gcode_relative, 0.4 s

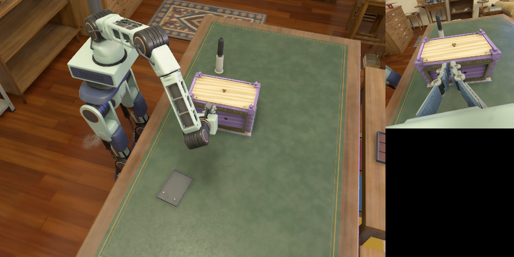R 513 -77 972, -5 90 -43, 99 12 11, 6. Base. Camera 738 -1001 2000, -20 60 -77, 95 31 -1

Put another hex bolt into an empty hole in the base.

G91 G1 X11.7 Y70.2 Z-9.0 A11.5 B6.5 C-1.7 S0.0
